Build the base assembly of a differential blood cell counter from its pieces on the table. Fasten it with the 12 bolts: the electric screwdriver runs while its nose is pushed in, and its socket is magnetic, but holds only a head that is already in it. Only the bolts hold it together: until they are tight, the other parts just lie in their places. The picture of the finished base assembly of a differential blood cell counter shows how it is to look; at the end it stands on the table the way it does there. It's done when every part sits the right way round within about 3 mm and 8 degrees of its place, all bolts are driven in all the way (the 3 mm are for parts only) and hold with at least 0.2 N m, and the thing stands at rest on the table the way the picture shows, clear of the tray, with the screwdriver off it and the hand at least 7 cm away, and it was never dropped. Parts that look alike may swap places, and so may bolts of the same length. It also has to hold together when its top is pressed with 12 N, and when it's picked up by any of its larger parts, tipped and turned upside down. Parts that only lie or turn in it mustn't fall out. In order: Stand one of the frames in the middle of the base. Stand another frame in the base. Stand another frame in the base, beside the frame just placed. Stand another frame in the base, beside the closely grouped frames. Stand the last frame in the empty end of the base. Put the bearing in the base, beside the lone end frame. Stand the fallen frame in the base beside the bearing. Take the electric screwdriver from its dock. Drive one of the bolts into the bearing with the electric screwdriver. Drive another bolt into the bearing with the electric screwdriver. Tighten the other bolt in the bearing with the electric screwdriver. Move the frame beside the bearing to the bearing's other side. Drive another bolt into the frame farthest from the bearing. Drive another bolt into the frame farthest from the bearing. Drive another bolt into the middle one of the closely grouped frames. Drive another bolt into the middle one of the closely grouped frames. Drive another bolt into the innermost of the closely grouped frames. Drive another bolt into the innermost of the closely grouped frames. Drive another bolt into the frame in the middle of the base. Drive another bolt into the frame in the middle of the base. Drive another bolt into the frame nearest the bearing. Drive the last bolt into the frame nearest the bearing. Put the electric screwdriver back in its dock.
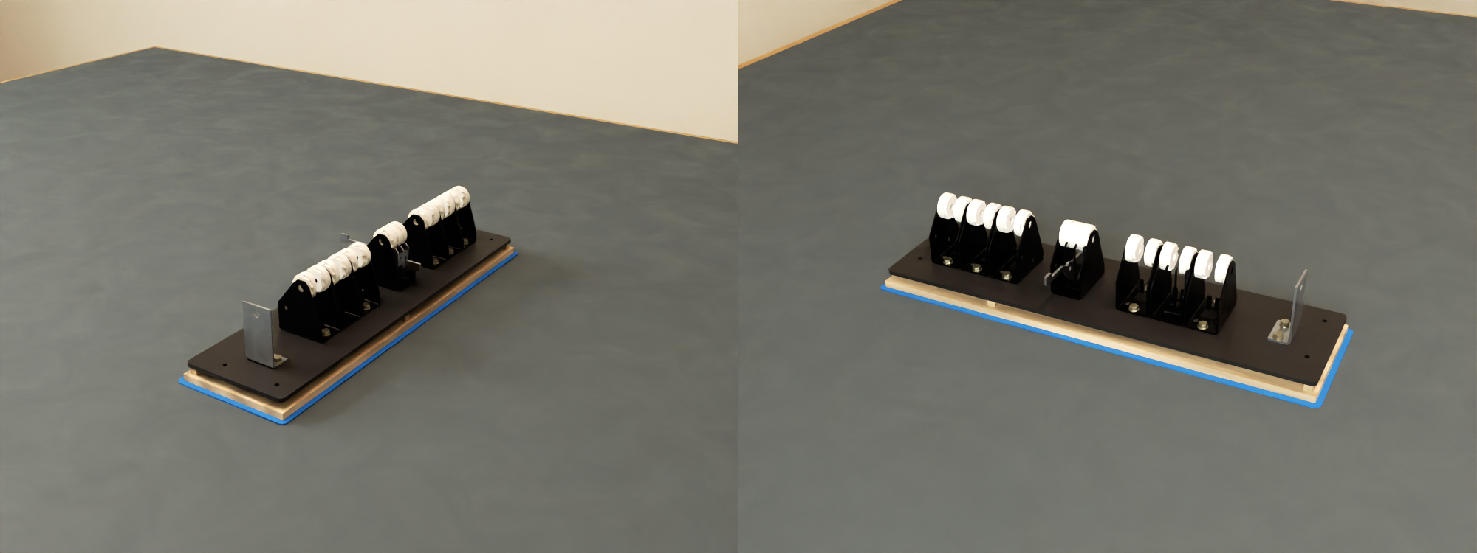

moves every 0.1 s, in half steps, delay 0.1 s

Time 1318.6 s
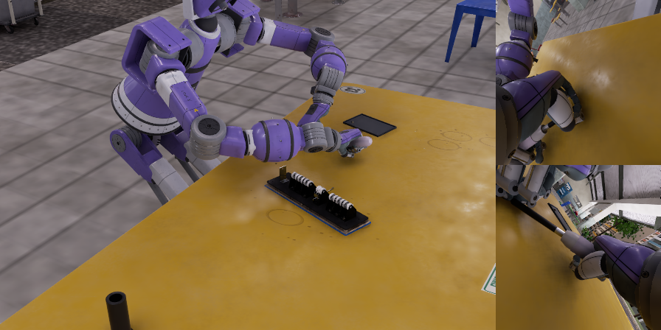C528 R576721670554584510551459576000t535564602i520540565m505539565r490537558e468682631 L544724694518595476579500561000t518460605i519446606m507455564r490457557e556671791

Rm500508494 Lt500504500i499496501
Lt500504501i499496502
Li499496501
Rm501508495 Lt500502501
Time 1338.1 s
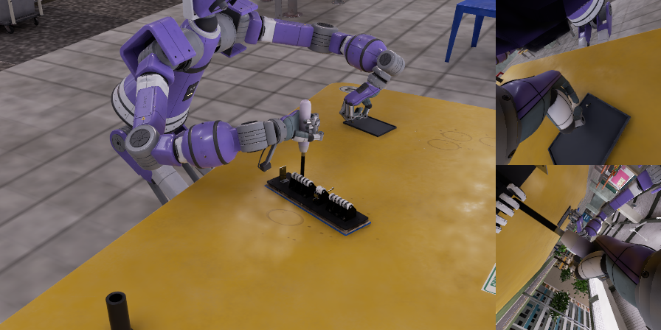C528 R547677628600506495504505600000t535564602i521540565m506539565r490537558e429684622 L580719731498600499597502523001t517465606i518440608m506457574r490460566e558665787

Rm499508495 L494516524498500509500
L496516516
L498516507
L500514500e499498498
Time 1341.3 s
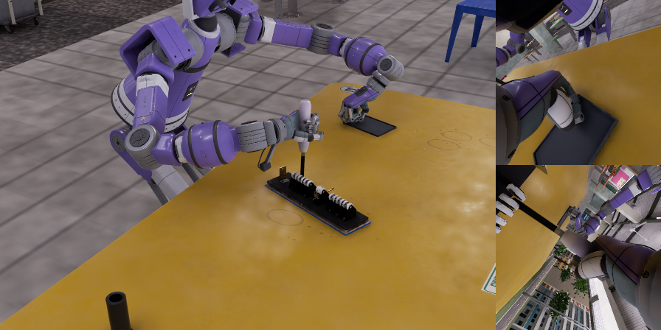C528 R547677628600506495505505600000t535564602i520540565m505539565r490537558e429684622 L579723734494600498597506523000t518459605i519445607m506455563r490457556e557666788

Lt500498499
hold
hold
hold
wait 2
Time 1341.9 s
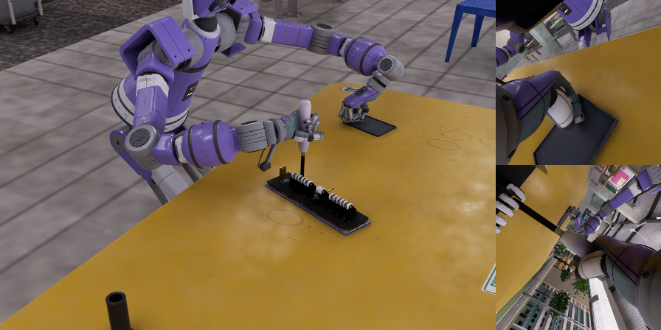C528 R547677628600506495505505600000t535564602i520540565m505539565r490537558e429684622 L579723734494600498597506523000t518459605i519446607m506455563r490457556e557666788

hold
Rr500507496
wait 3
Ri501507494
Rm500508495r499507495
hold
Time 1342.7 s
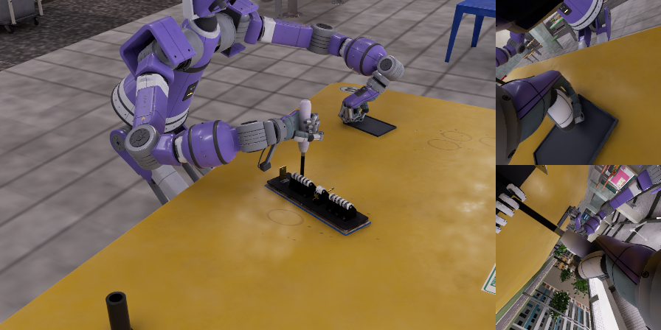C528 R547677628600506495505505600000t535565602i521540566m505539565r490537559e429684622 L579723734494600498597506523000t518459605i519446607m506455563r490457556e557666788

hold
hold
Ri500506493
Rm500508494
Li500503499
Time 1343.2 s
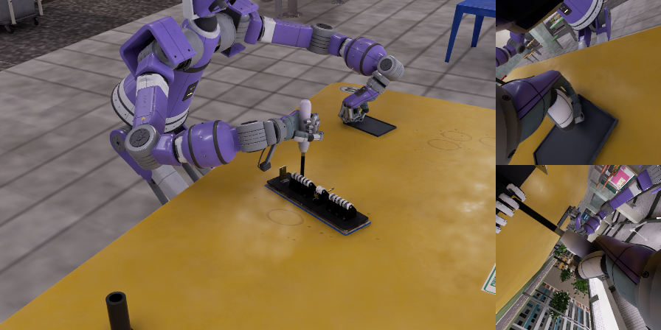C528 R547677628600506495505505600000t535565602i520540565m505539565r490537559e429684622 L579723734494600498597506523000t518459605i519446607m506455563r490457556e557666788

hold
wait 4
Ri501506493
hold
hold
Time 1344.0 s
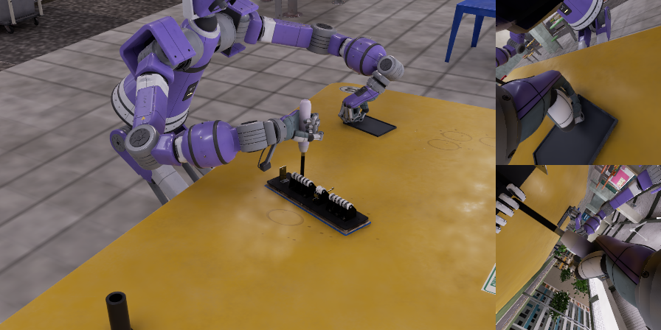C528 R547677628600506495505505600000t535565602i520540565m506539565r490537559e429684622 L579723734494600498597506523000t518459605i519446607m506455563r490457556e557666788

hold
Rr499507494
hold
hold
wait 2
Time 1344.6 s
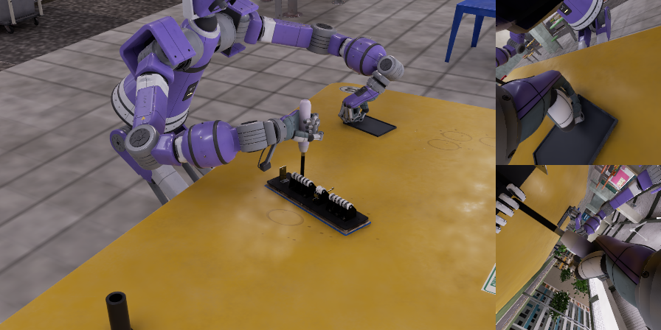C528 R547677628600506495505505600000t535565602i520540565m506539565r490537558e429684622 L579723734494600498597506523000t518459605i519446607m506455563r490457556e557666788

Rr500507495
hold
hold
R499502502
R497506503
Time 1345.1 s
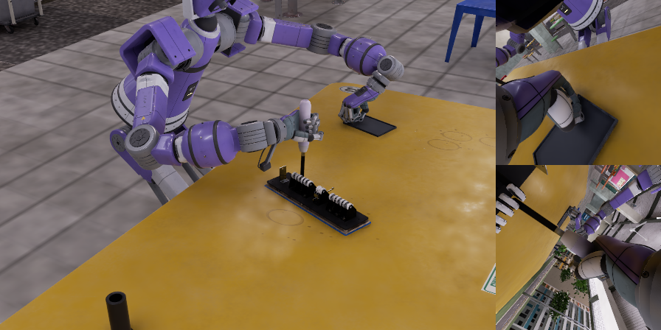C528 R547677628600506495504505600000t535565602i520540565m506539565r490537558e429684622 L579723734494600498597506523000t518459605i519446607m506455563r490457556e557666788

R496508499 Li501504499
R497508497
R497508497 Lt500497499
R498508499r499507495
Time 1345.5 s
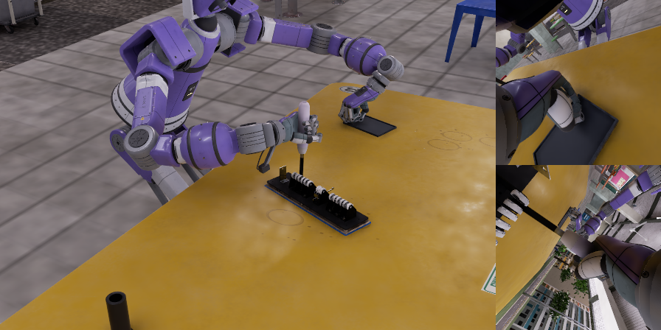C528 R546679628600506495504505600000t535565602i520540565m506539565r490537558e428684622 L579723734494600498597506523000t518459605i519446607m506455563r490457556e558666788

R500506500
R501506502
R501506502
R500504500
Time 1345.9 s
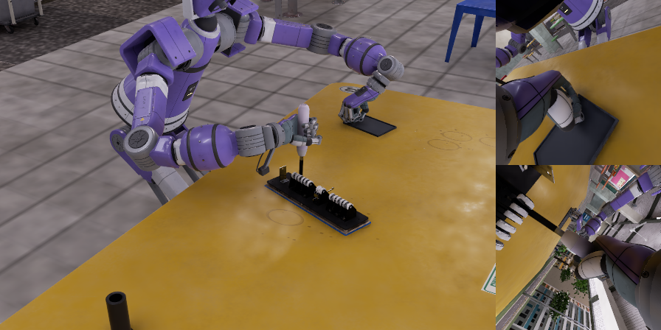C528 R546681628600506495504505600000t535565602i520540565m506539565r490537558e428685623 L579723734494600498597506523000t518459606i519446607m506455563r490457556e558666788

R500504500
R500506500
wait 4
Ri500506492
hold
hold
R502504499
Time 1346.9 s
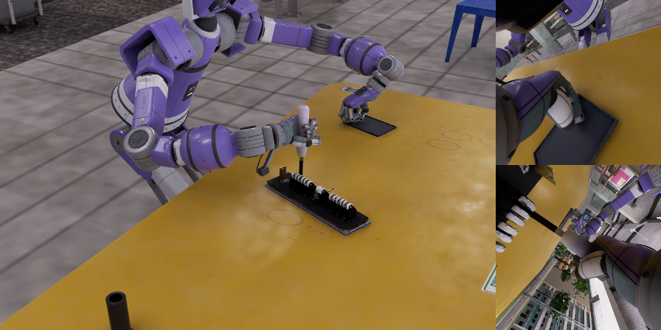C528 R546681628600507495505505600000t535564602i520540565m505539565r490537558e428685623 L579723734494600498597506523000t518459606i519446607m506455563r490457556e557666788

R504508499i501506493
R504510499
hold
Lt500496498
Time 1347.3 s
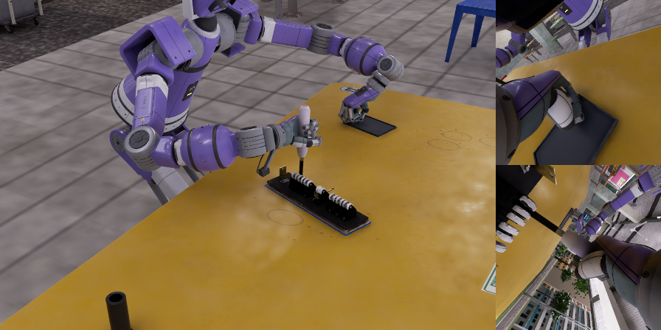C528 R546681628600508495505504600000t535565602i520540565m505539565r490537558e428685623 L579723734494600498597506523000t518459606i519446607m506455563r490457556e557666788

hold
hold
hold
hold
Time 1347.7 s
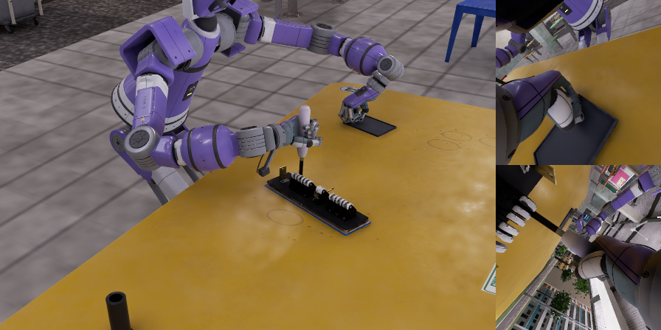C528 R546681628600508495505504600000t535565602i520540565m505539565r490537558e428685623 L579723734494600498597506523000t518459606i519446607m506455563r490457556e558666788

hold
hold
hold
hold
